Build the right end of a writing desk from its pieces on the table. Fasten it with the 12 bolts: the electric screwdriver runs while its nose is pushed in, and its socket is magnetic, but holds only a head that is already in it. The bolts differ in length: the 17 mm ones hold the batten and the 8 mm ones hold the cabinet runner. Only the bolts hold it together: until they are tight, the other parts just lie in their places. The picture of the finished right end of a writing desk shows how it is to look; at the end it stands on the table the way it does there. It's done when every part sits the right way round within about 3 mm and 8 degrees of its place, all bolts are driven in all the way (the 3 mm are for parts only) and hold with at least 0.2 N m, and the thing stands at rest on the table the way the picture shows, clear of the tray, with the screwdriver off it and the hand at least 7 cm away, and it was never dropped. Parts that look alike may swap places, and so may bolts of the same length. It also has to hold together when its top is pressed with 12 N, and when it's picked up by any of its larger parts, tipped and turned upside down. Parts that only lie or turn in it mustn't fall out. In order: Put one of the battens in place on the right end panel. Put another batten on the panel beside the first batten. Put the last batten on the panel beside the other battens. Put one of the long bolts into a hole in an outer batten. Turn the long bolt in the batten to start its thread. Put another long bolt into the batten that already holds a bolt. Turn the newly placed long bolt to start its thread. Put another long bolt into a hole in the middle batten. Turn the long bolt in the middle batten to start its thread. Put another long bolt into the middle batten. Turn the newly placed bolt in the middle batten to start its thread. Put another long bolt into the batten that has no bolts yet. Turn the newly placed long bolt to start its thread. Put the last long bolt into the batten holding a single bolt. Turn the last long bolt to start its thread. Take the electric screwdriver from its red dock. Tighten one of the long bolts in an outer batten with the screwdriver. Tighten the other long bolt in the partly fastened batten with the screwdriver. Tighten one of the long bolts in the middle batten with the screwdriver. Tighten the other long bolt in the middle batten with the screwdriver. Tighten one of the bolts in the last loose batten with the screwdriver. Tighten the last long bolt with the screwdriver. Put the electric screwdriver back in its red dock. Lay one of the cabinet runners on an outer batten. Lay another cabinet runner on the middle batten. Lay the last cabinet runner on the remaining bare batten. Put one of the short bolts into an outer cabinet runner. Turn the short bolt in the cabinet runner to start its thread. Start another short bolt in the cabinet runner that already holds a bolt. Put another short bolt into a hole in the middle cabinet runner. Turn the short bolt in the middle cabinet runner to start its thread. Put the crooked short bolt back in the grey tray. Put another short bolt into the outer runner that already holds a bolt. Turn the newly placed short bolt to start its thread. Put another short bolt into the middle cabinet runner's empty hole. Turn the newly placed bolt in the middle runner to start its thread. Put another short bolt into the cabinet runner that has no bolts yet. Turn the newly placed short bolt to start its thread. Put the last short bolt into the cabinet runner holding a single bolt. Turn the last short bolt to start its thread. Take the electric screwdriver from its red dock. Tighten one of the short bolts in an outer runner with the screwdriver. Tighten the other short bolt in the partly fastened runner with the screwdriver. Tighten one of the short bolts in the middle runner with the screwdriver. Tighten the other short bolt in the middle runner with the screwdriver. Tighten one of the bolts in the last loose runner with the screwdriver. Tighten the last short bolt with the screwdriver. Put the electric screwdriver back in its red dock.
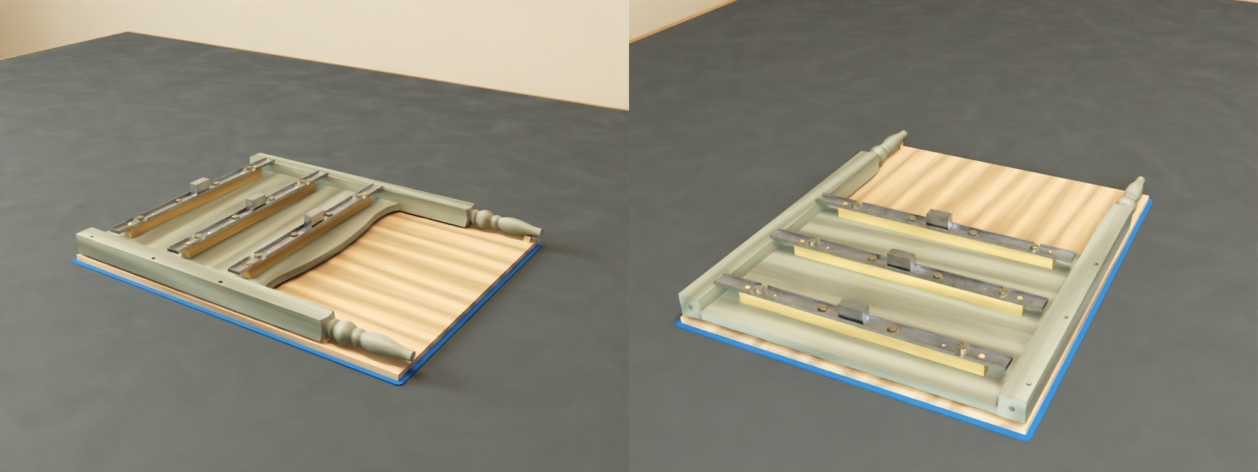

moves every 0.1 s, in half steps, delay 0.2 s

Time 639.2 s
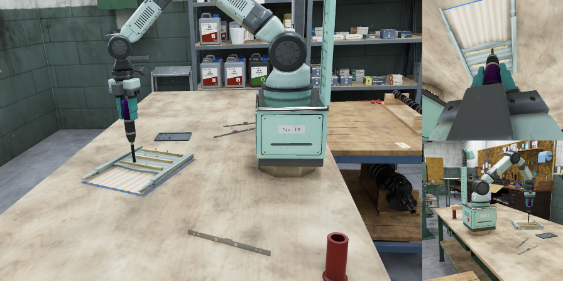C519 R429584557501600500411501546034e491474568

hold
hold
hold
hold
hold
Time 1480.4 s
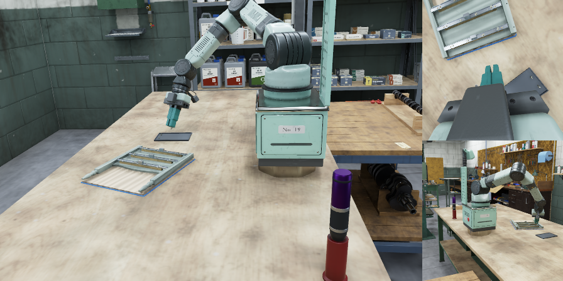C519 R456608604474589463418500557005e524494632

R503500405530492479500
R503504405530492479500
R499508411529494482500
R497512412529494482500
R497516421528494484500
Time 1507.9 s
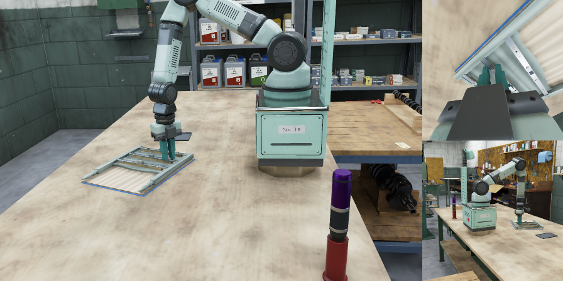C519 R458622559500600500416500446016e483488578

R500500500500500500497
hold
R500500500500500500497
hold
R500500500500500500497
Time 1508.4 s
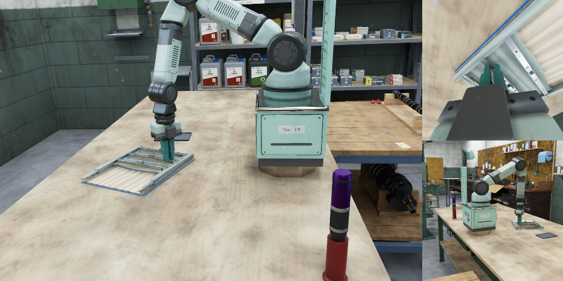C519 R458622559500600500416500446005e483488578

hold
hold
R500500500500500500507
hold
hold
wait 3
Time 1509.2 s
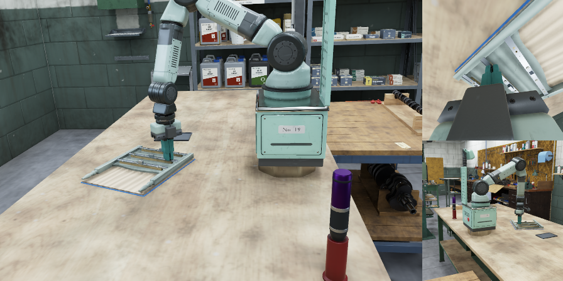C519 R458622559500600500416500446005e483488578

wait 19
R499502498
hold
R500504500500502500500
R500502500500516500500
R500502500500536500500
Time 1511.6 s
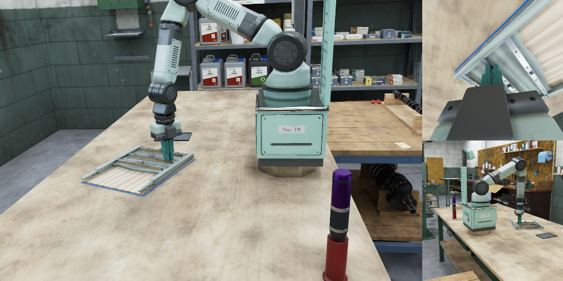C519 R458622559500600500415500447005e483488578

R502502499500560500500
R502502499500580500500
R502502499500592500500
R502502499499596498500
R500502500499592498500
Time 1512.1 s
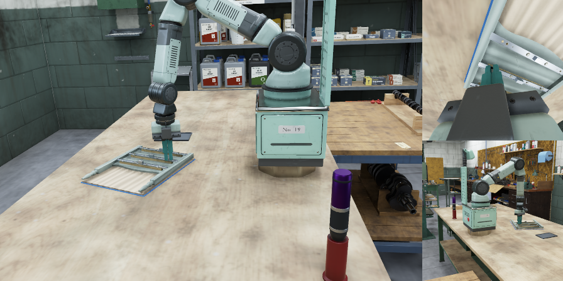C519 R458622559500600501401500512005e483486571

R500502500500594500500
R500504500500596500500
R502502499500596500500
R502502499500594500500
R502502499500594500500
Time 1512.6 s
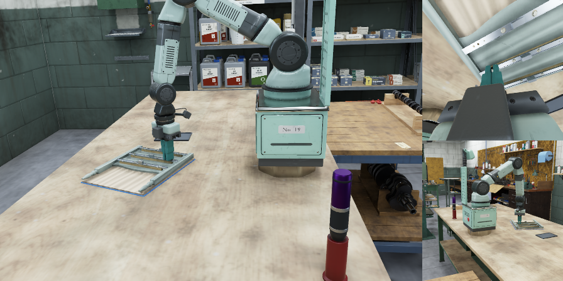C519 R458622559500600500440500580005e482485564

R502502499499592498500
R502502499499594498500
R502502499500594500500
R502502499500594500500
R502502499500596500500
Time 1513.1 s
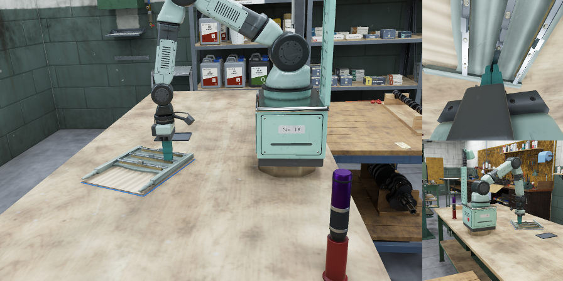C519 R459622559500600500532500595005e482485558

R502502499499594498500
R502502499499592498500
R502502499500594500500
R501504497500596500500
R501502497500594500500
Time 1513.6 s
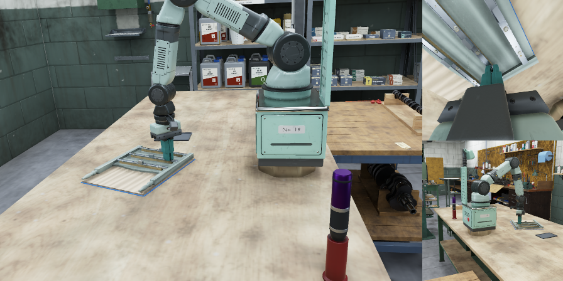C519 R458622559500600500590500543005e482485553

R501502497500594500500
R501502497500594500500
R501502497497592499500
R499502498498594501500
R499502498500594500500
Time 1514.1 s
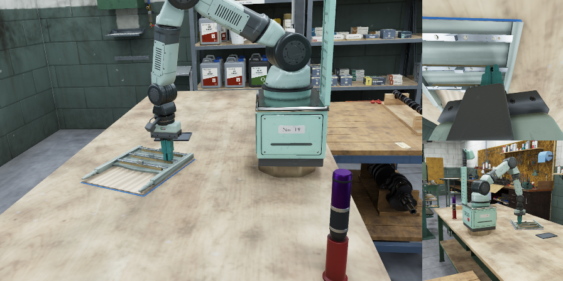C519 R458622559500600500590500457005e482486546

R499502498500592500500
R499502498500594500500
R500502500500594500500
R499502498500592500500
R500502500500592500500
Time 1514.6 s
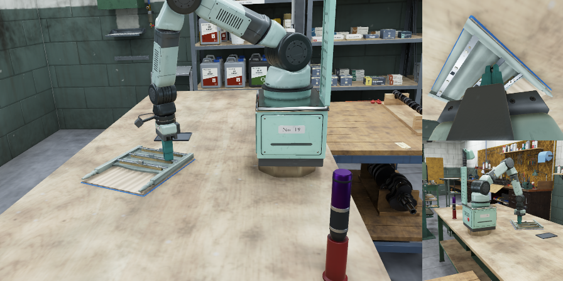C519 R458622559500600500523500403005e483489536

R500502500500596500500
R500502500500594500500
R500502500500590500500
R500502500500576500500
R500502500500558500500
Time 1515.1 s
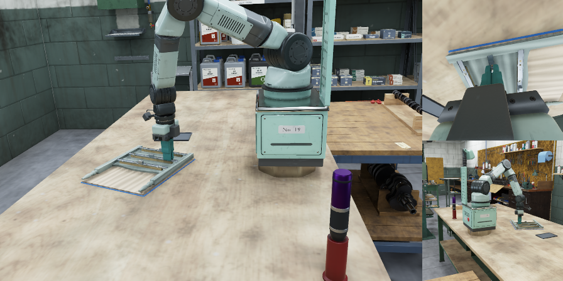C519 R458622559500600500435500424005e484492527

R500502500500532500500
R500502500500514500500
hold
hold
hold
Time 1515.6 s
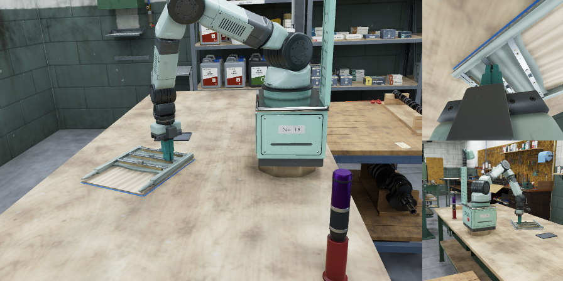C519 R458622559500600500420500440005e484494525

Re499498507
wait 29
R500502500500498500504
hold
R500500500
hold
R502498499
hold
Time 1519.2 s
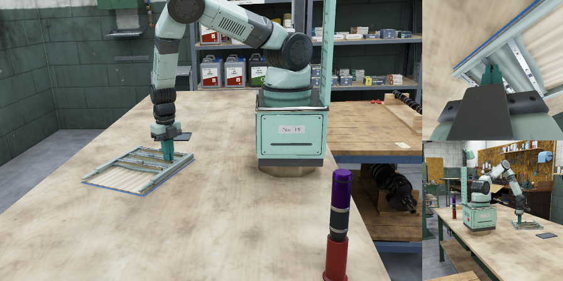C519 R458622559500600500420500440005e484493525

R500496500
hold
hold
hold
hold
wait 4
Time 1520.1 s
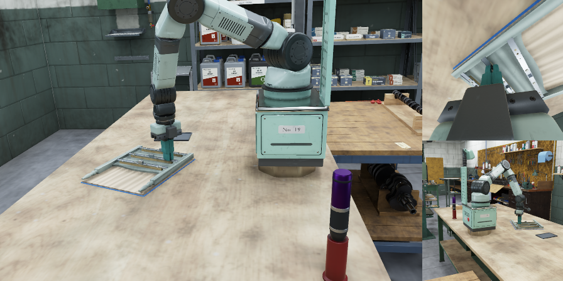C519 R458622559500600500420500439005e484493525

hold
hold
hold
R499496498500500500514
R499496498500500500509
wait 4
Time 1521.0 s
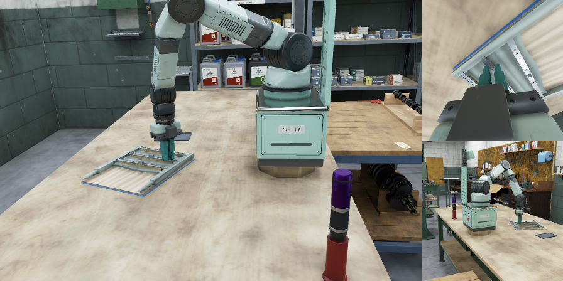C519 R458621559500600500420500440014e484493525

hold
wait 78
R501492502
R503482501
R500478500500490500500
R498482501500474500500
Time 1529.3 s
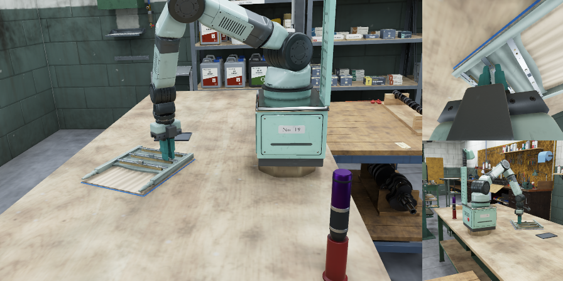C519 R458620559500600500420500439014e485491525

R499486503500460500500
R500488504500450500500
R498488505500442500500
R499488507499438498500
R497488508500436500500
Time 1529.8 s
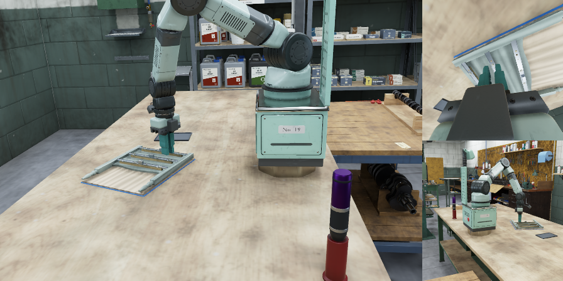C519 R458616559500600500444500417014e486487528

R497490512500436500500
R498492514500438500500
R498492514500436500500
R498492514502438499500
R496492515501438497500
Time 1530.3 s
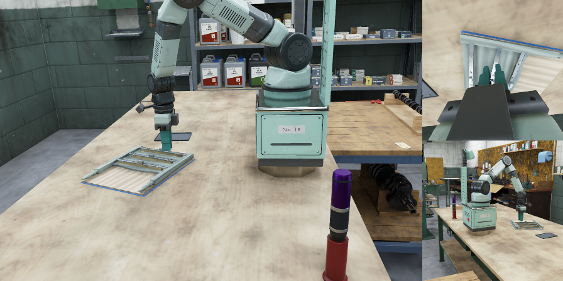C519 R458613563500600500507500400014e487483536

R496492515499436498500
R496494515500438500500
R495496518500436500500
R495496518500438500500
R495496518500438500500
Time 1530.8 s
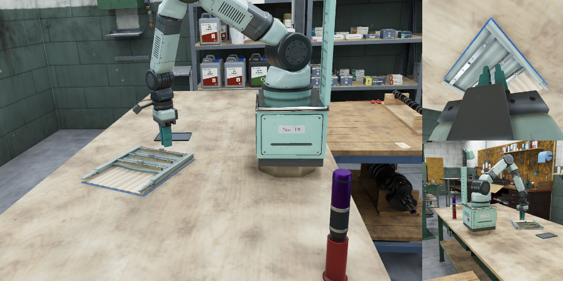C519 R457611567501600501562500421014e486480544

R496496520502436499500
R497496521502436499500
R497494521500438500503
R497494521500438500500
R496494520502438499500
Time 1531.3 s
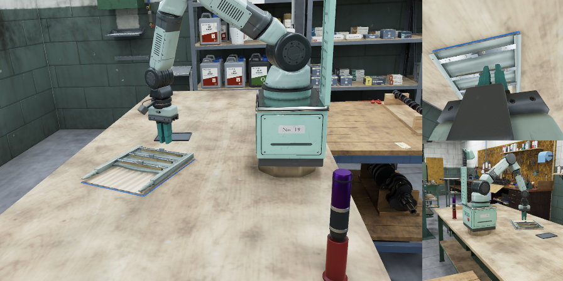C519 R456610572501600502593500464014e487478552

R495494522502438499495
R494494525502436499500
R495496522503438501500
R495496522503438501505
R494496525503438501500
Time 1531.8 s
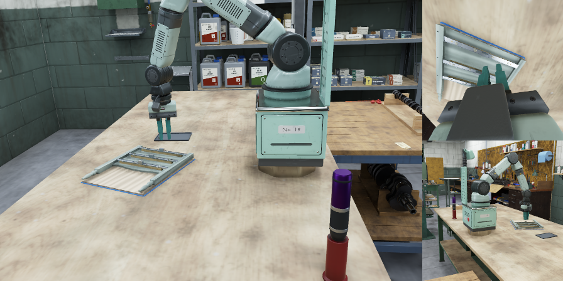C519 R454609578500600503598500522012e488477561

R493496528501436502500
R494496529501436502500
R494496529503438501500
R494496529503438501503
R493498530502438504500
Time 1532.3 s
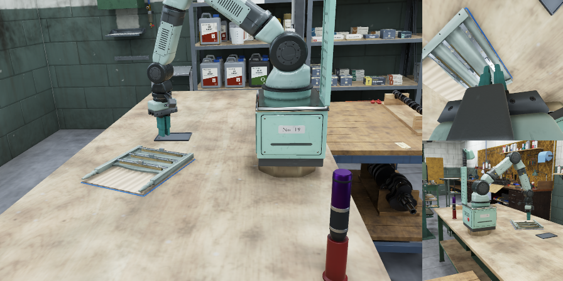C519 R453608585496600504569500573011e490476571

R492498533502438504500
R492498535502438504495
R493498537500436504500
R493500537500436504500
R492500535500438504504
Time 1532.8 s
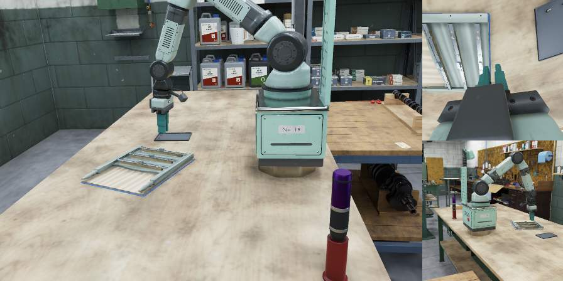C519 R451607593492600502517500599014e494477586

R491500536500438504500
R492500539498436505500
R491502542498438505500
R491502546496438506500
R490502547495438507503
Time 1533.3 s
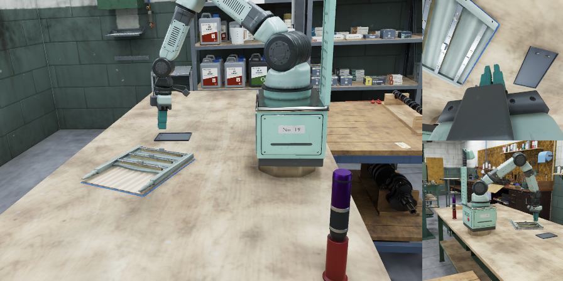C519 R448607604488599494458500591008e501482605

R488504553495438507503
R485504556492438506503
R487506560490440507497
R489508563490442507500
R485512565487448506500
